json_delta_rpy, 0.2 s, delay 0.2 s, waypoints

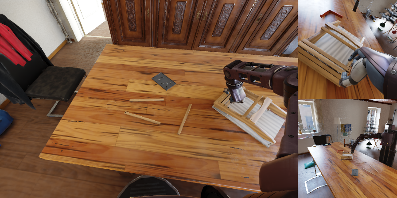R 510 -462 108, 34 -4 -94, -75 -62 -24, 24, tips 14 14 90, 13 65 92, 6 36 62, -9 34 55, -18 33 50. Base. Head -4 53. Camera 125 -8 649, 60 -4 -80, -7 -100 0

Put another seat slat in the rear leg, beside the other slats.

{"arm": {"position": {"x": 0.0, "y": 0.0, "z": 30.0}, "grip": 0.30, "thumb": {"thumb_x": -0.1, "thumb_y": -0.1, "thumb_z": 0.0}, "index": {"index_x": -0.7, "index_y": -0.6, "index_z": -0.2}, "middle": {"middle_x": 0.0, "middle_y": 0.0, "middle_z": 0.1}, "ring": {"ring_x": 0.0, "ring_y": 0.0, "ring_z": -0.1}, "little": {"little_x": -0.5, "little_y": 0.0, "little_z": -0.6}}, "base": {"forward": 0.2, "left": 0.9, "turn_left": 0.0}, "head": {"pan": -0.4, "tilt": 0.0}}
